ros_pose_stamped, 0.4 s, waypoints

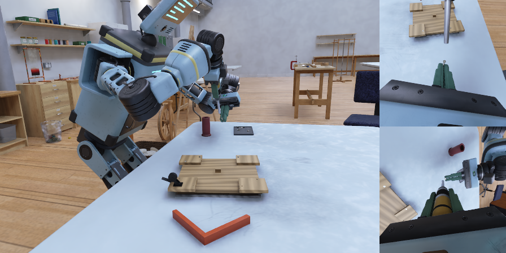R 466 -155 248, -3 53 -85, 1 85 53, 30. L 470 -49 120, -1 -74 -67, -98 15 -15, 2. Base. Camera 694 -1209 385, -30 92 -24, 95 30 -4
right_pose: {position: {x: 0.4664, y: -0.1549, z: 0.2479}, orientation: {x: 0.000, y: -0.961, z: -0.277, w: 0.015}}
right_gripper: {position: 0.0298}
left_pose: {position: {x: 0.4702, y: -0.0494, z: 0.1198}, orientation: {x: 0.574, y: -0.711, z: 0.313, w: 0.261}}
left_gripper: {position: 0.0015}
base: {forward: 0.0000, left: 0.0000, turn_left: 0.000}

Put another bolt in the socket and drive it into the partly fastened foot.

right_pose: {position: {x: 0.4666, y: -0.1550, z: 0.2489}, orientation: {x: 0.000, y: -0.961, z: -0.277, w: 0.015}}
right_gripper: {position: 0.0005}
left_pose: {position: {x: 0.4689, y: -0.0632, z: 0.1301}, orientation: {x: 0.639, y: -0.643, z: 0.301, w: 0.296}}
left_gripper: {position: 0.0000}
base: {forward: 0.0000, left: -0.0001, turn_left: 0.000}
